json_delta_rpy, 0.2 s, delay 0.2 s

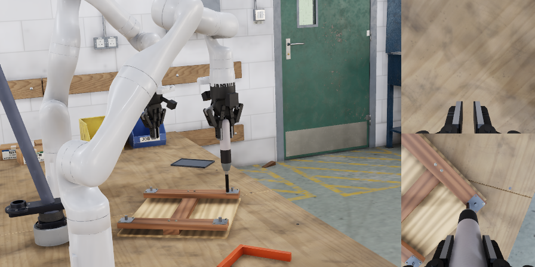R 526 41 232, 1 1 -100, 96 26 1, 32. L 401 400 181, 1 1 -100, -77 -64 -1, 12. Camera -75 -1509 584, 31 93 -21, 94 -33 -5

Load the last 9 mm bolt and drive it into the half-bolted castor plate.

{"right": {"position": {"x": -0.4, "y": 0.0, "z": 0.2}, "grip": 0.00}}
